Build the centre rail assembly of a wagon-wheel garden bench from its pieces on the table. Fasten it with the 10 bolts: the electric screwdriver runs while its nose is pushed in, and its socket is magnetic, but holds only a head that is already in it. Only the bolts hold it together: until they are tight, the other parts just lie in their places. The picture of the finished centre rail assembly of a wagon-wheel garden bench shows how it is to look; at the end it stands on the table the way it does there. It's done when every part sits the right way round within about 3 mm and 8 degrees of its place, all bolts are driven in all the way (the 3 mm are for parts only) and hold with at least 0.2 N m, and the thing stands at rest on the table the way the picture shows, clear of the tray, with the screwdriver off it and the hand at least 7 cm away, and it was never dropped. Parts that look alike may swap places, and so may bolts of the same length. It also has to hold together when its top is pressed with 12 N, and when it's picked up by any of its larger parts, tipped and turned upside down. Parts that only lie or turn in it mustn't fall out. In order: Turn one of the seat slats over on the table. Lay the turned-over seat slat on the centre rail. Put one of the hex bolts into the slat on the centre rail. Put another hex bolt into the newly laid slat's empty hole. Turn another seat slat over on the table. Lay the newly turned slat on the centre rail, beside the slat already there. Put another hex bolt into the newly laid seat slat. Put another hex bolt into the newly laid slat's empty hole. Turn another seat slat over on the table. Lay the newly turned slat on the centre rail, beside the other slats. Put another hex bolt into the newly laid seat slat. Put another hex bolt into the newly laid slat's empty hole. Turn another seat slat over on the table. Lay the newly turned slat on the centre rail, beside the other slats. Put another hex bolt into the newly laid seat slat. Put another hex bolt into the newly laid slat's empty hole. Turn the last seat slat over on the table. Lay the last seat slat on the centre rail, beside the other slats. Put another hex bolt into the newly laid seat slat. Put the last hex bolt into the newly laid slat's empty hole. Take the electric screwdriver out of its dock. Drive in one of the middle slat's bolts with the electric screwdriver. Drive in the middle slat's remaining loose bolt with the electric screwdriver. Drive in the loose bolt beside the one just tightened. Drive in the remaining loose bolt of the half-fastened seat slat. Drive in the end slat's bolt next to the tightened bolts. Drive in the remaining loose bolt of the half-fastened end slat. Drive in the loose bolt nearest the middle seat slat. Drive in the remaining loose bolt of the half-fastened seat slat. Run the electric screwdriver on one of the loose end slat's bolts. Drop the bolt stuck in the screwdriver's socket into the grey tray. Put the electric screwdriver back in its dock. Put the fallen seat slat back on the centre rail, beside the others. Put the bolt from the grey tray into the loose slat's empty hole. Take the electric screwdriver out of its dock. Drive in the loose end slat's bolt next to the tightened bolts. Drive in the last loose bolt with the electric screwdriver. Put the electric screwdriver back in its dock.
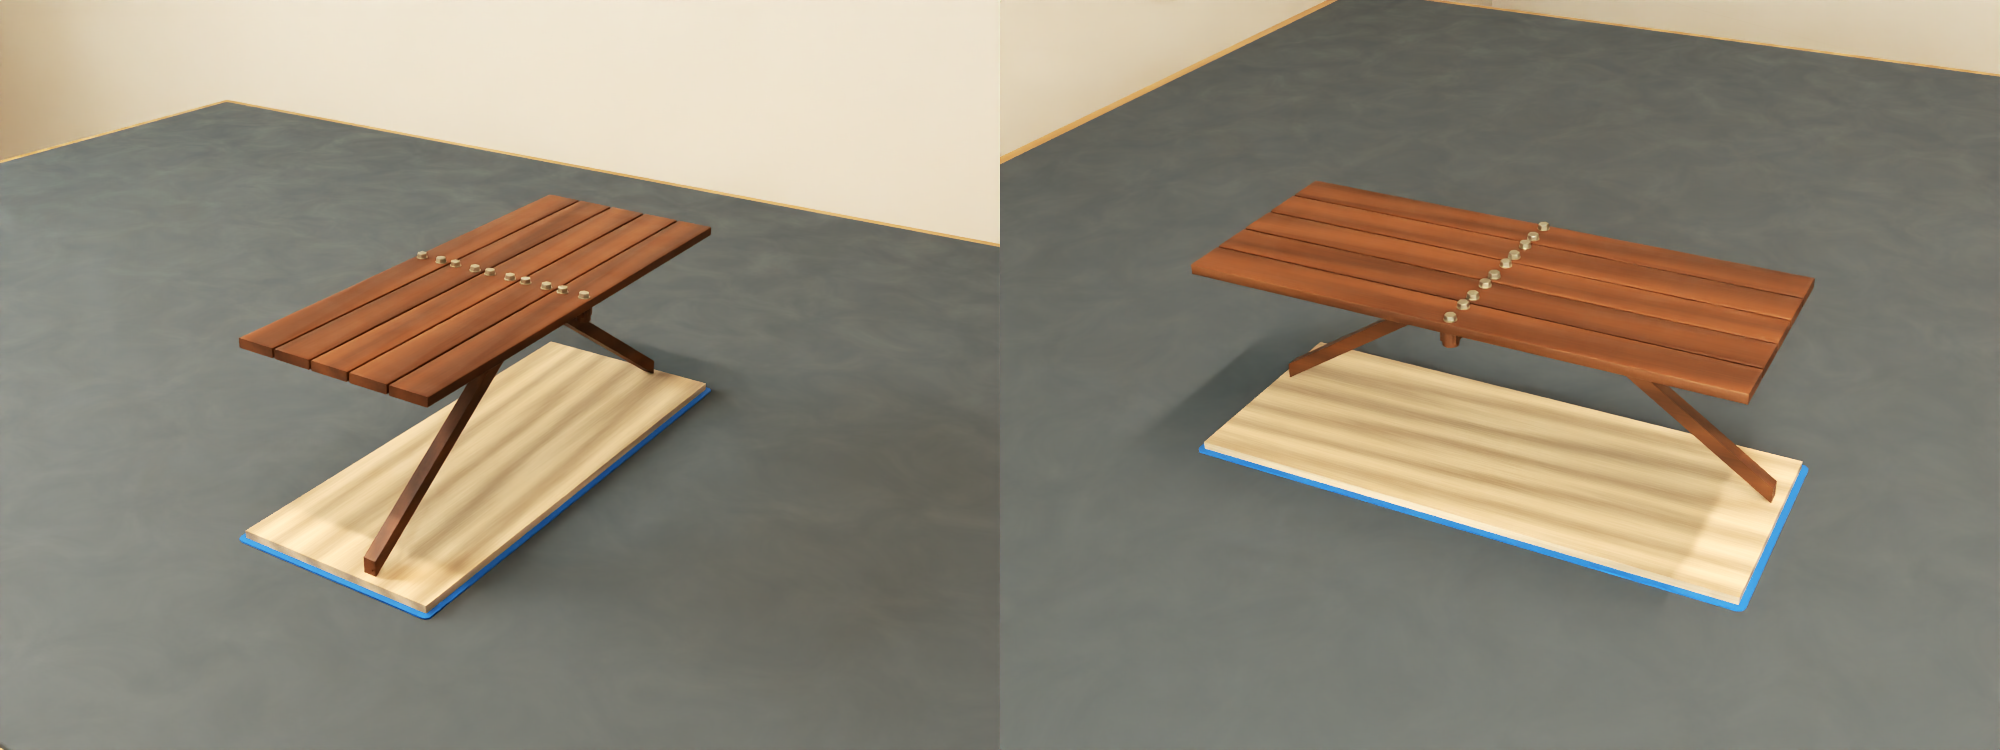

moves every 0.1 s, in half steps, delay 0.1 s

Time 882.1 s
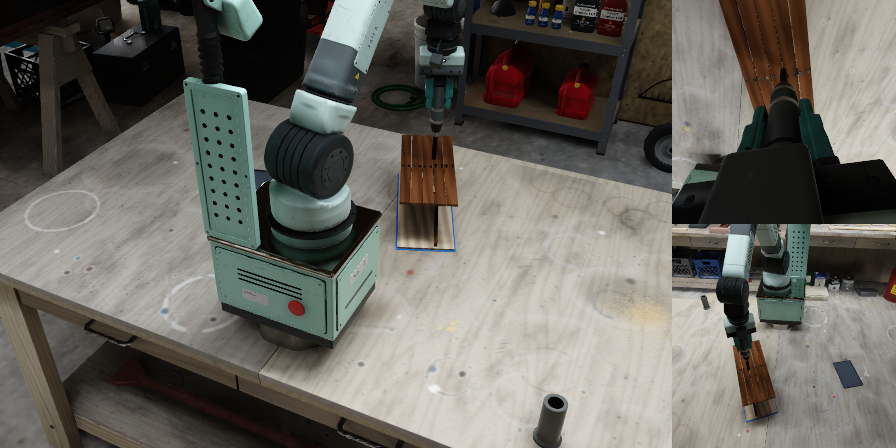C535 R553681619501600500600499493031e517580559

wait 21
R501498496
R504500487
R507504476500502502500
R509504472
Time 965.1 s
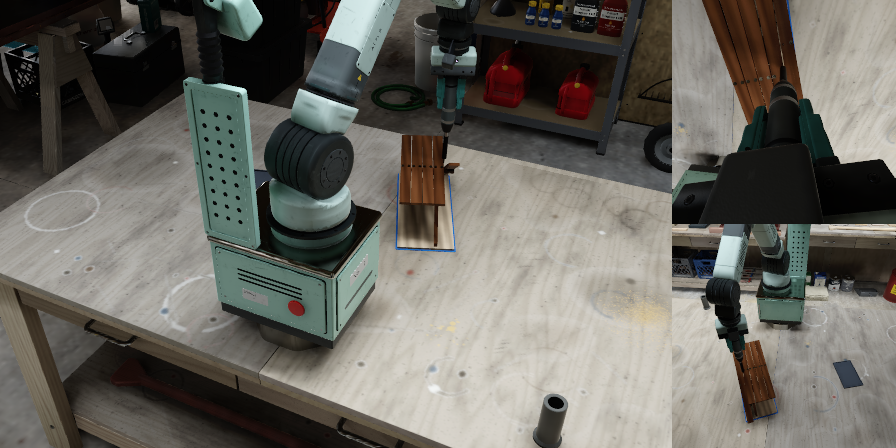C535 R559681618500600500600500493031e520581559

hold
hold
hold
hold
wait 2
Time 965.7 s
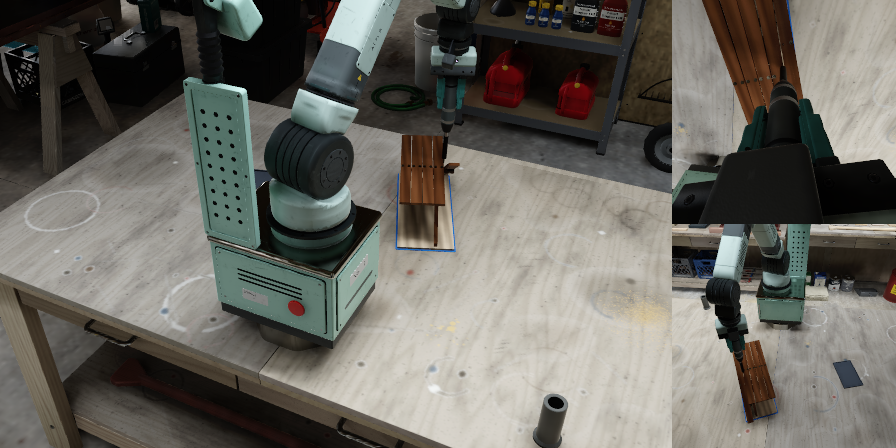C535 R559681618500600500600500493031e520581559

hold
hold
hold
hold
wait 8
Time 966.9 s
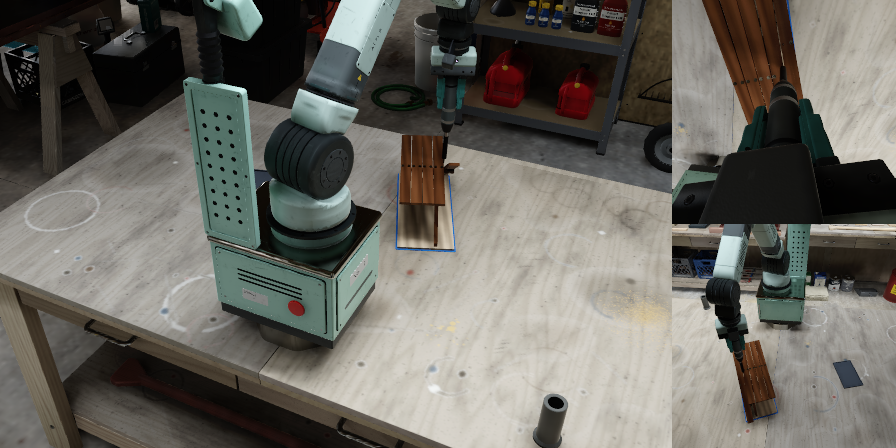C535 R559681618500600500600500493031e520581559

hold
hold
hold
hold
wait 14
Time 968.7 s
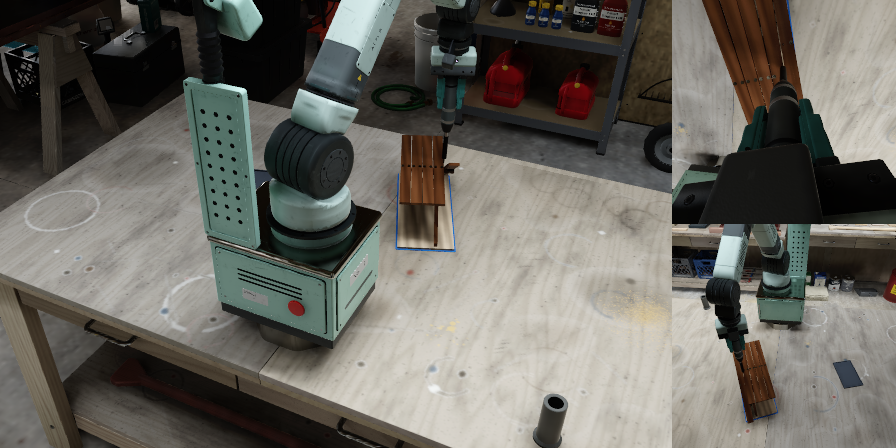C535 R559681618500600500600500493031e520581559

hold
hold
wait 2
R500490500
R500480500
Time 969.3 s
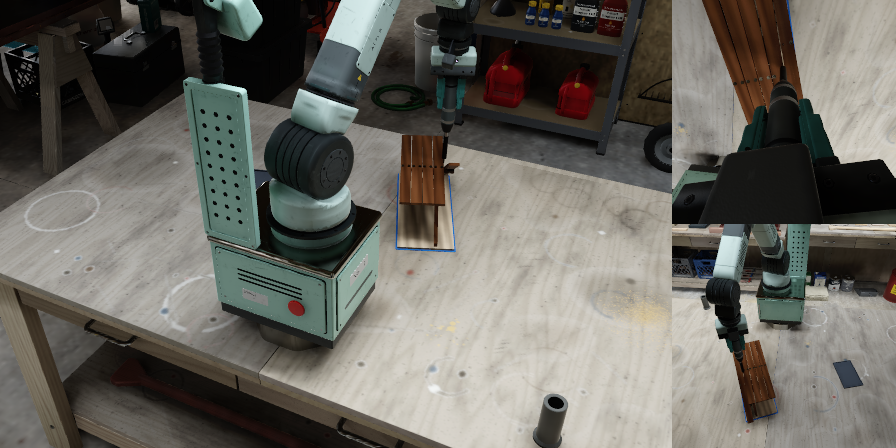C535 R559681618500600500600500493031e520581559

R504462501
R509448502
R524444507
R537450511
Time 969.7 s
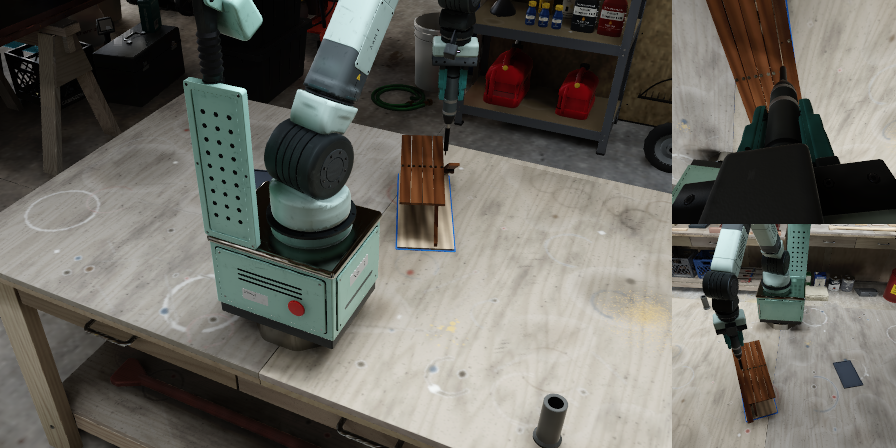C535 R560674619500600500600500493031e519580558

R538464509
R530476506
R517488503
hold
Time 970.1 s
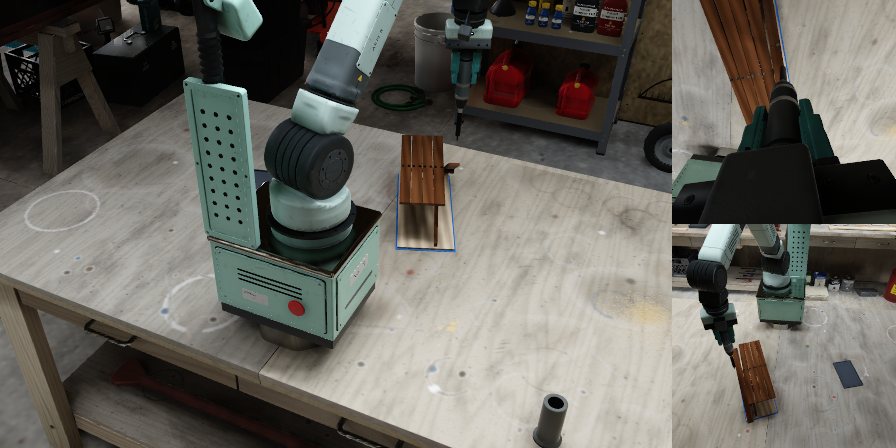C535 R567666620500600500600500493031e521581558

hold
hold
hold
hold
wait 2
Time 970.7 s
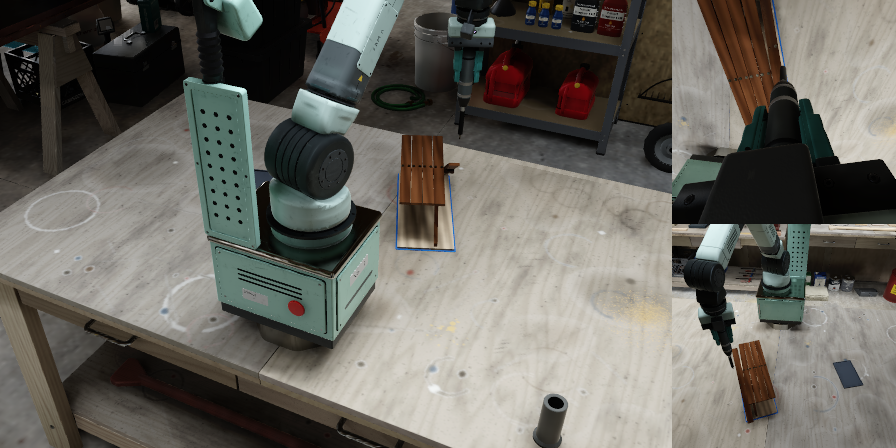C535 R568666620500600500600500493031e521581558

hold
hold
hold
hold
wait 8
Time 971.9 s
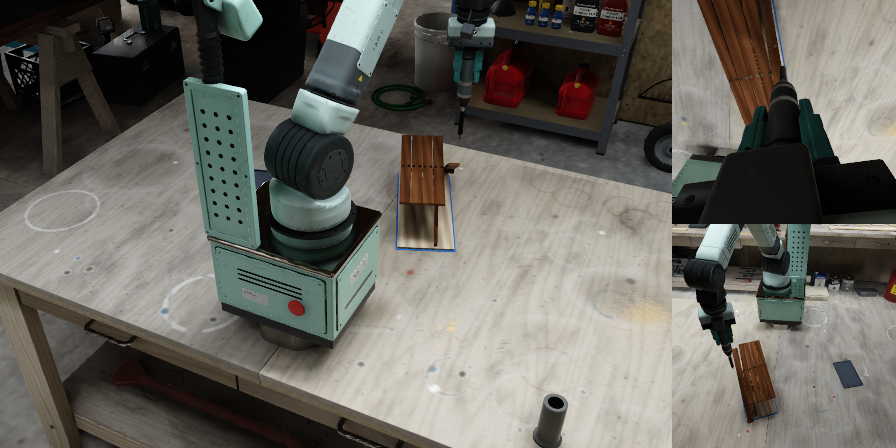C535 R568666620500600500600500493031e521581558

hold
hold
hold
hold
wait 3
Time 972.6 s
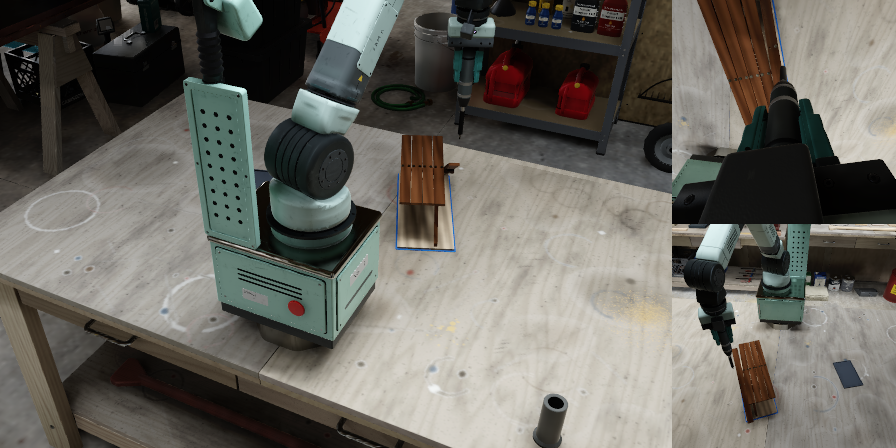C535 R568666620500600500600500493031e521581558

hold
hold
hold
hold
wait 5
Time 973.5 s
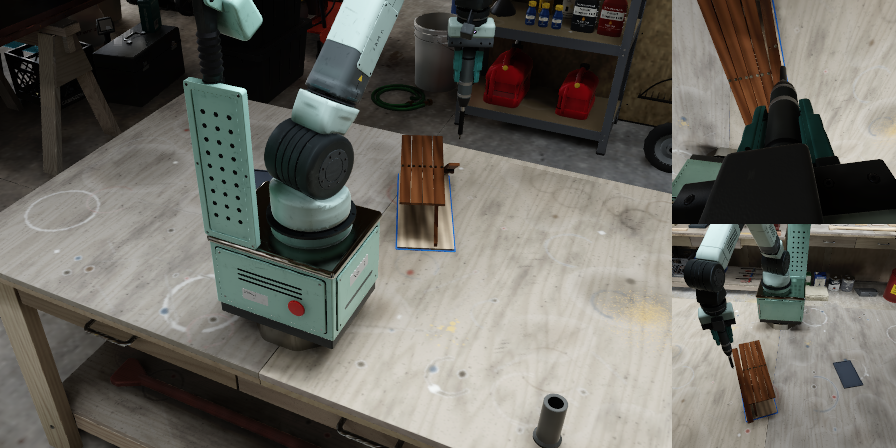C535 R568666620500600500600500493031e521581558

hold
hold
hold
hold
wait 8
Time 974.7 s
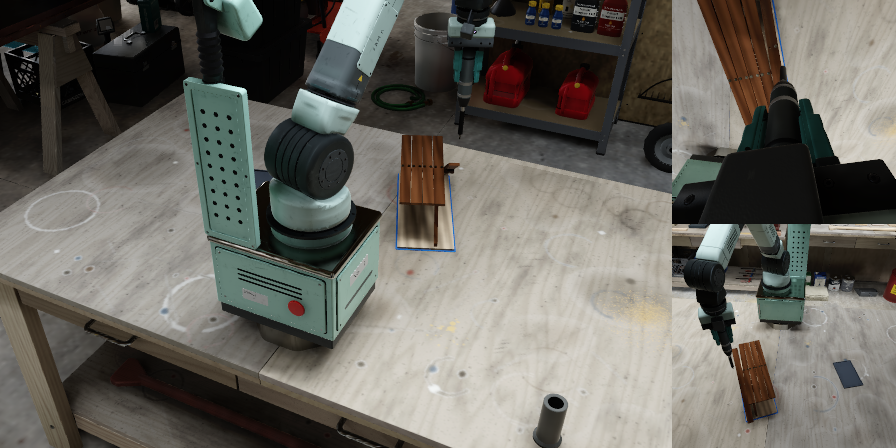C535 R568666620500600500600500493031e521581558

hold
hold
hold
hold
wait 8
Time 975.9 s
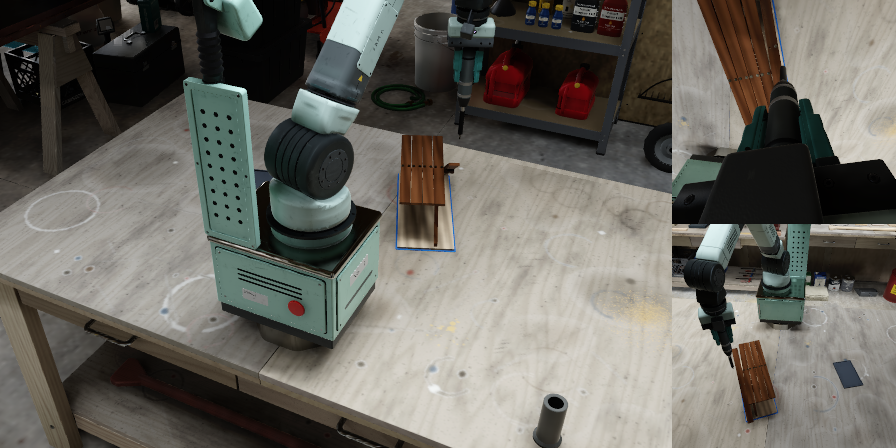C535 R568666620500600500600500493031e521581558

hold
hold
hold
hold
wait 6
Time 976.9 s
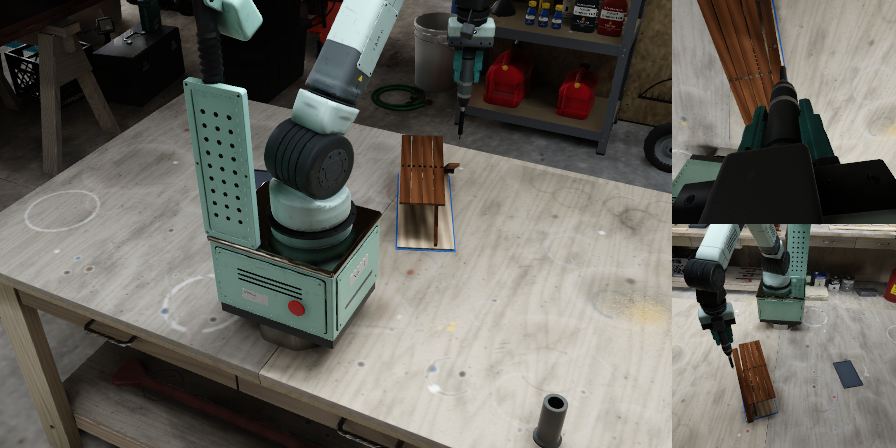C535 R568666620500600500600500493031e521581558

hold
hold
hold
hold
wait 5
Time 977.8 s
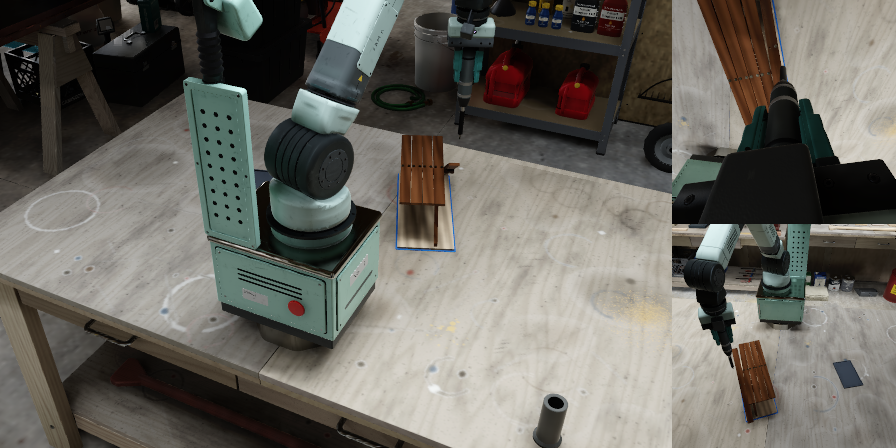C535 R568666620500600500600500493031e521581558

hold
hold
hold
hold
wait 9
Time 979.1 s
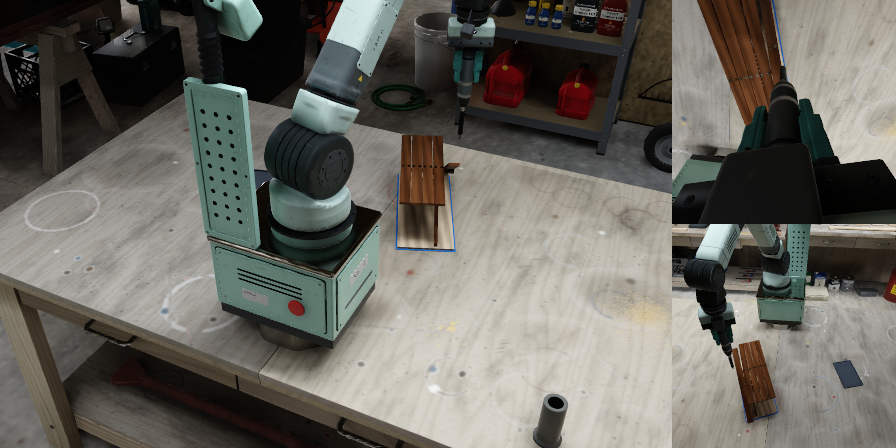C535 R568666620500600500600500493031e521581558

hold
hold
hold
hold
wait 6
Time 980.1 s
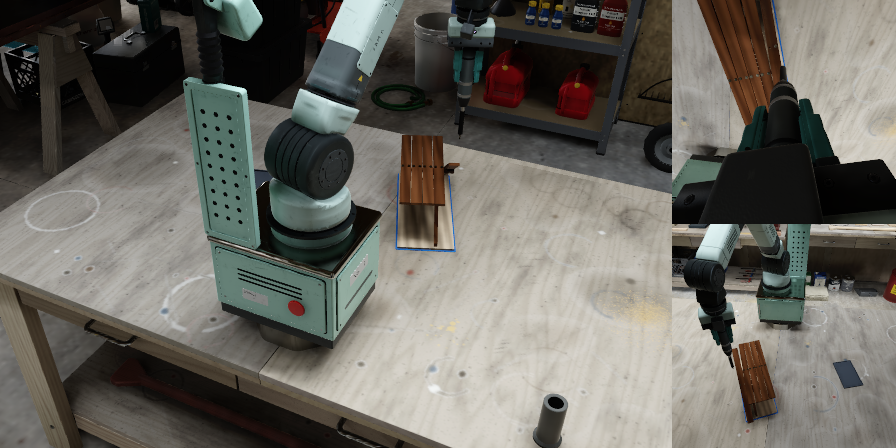C535 R568666620500600500600500493031e521581558

hold
hold
hold
hold
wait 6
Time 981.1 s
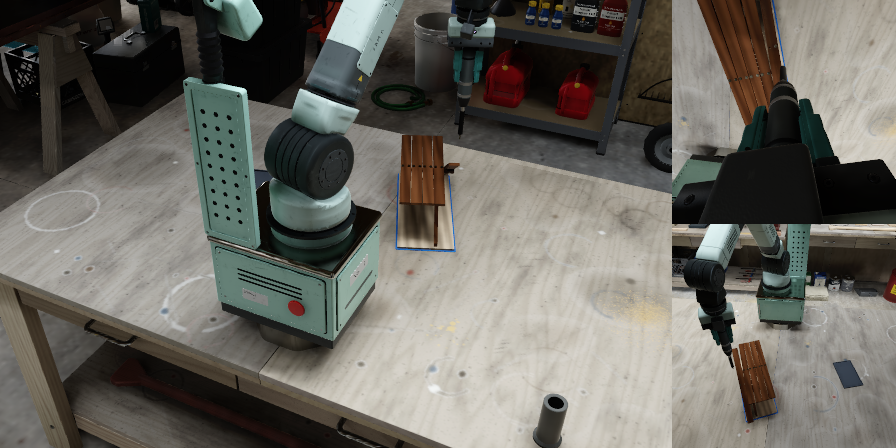C535 R568666620500600500600500493031e521581558

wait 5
R504498497502500502500
R507500495507498507500
R518502486513498514500
R528506476520498520500
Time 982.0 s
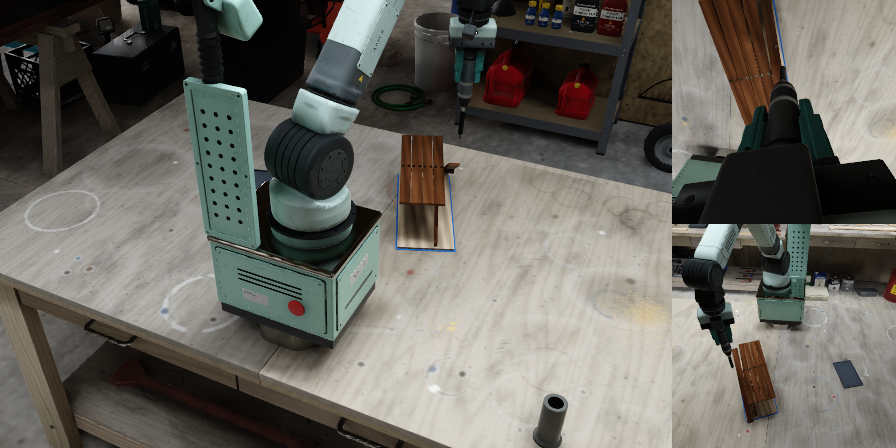C535 R568666620498600502600502493031e522581557

R536508466528498529500
R541508461534498536500
R539506462534500536500
R534506467529502531500
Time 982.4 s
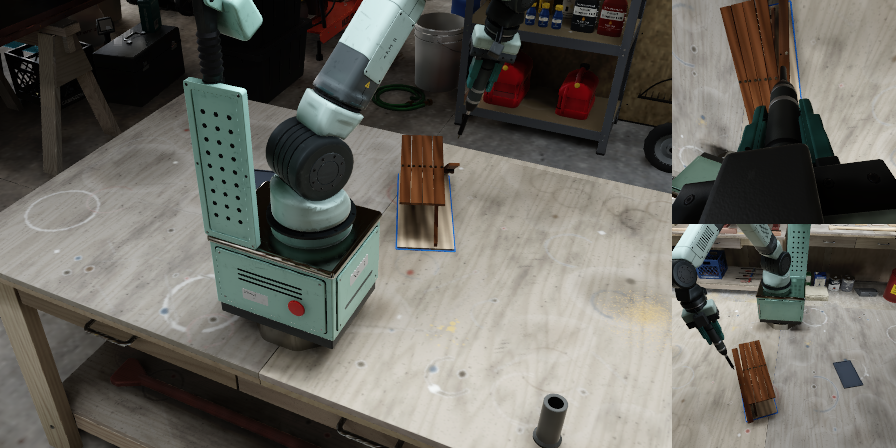C535 R575668614478596520597523497031e533583549

R526504477521502524500
R521504484513502516500
R509500494505502507500
hold
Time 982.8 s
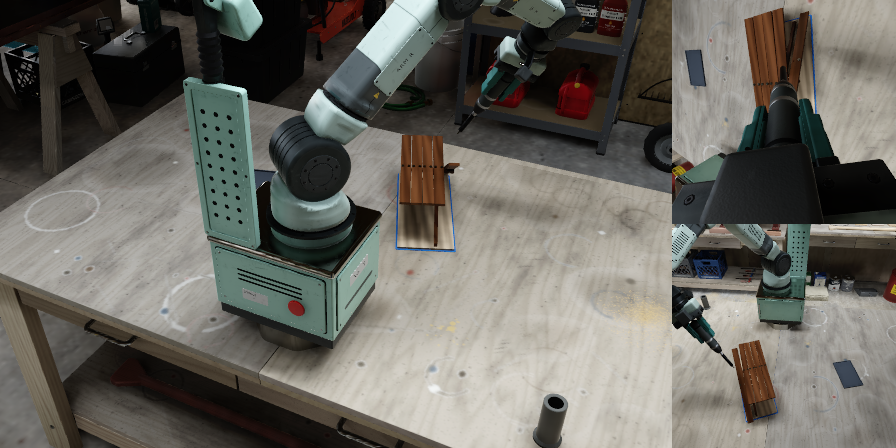C535 R581669609462586535592540501031e543588542

R500498500
hold
hold
R500498500502500502500
hold
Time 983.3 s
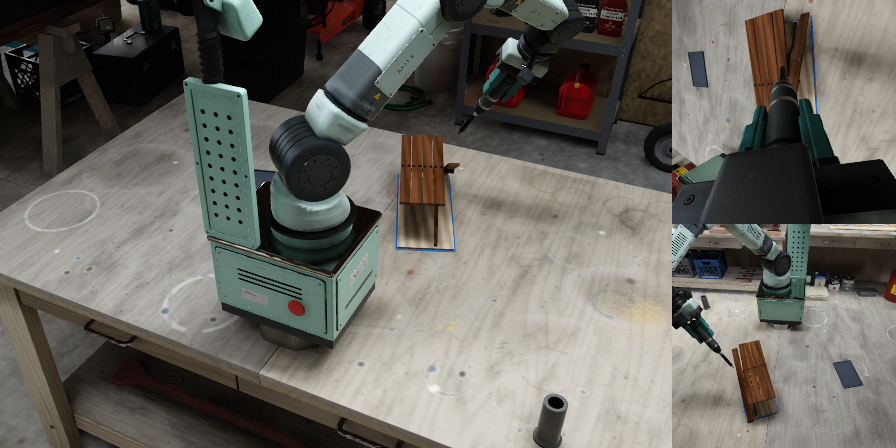C535 R581669609462585536591541500031e543588542

hold
hold
hold
hold
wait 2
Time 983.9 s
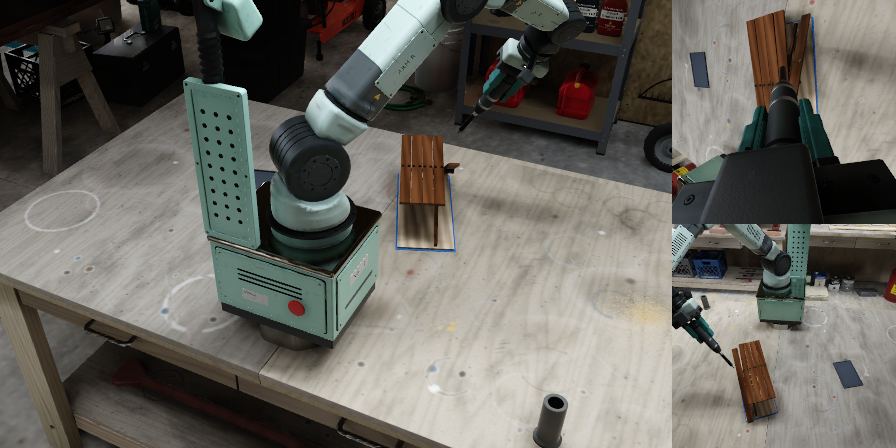C535 R581669609461585537591541501031e544588541

hold
hold
hold
hold
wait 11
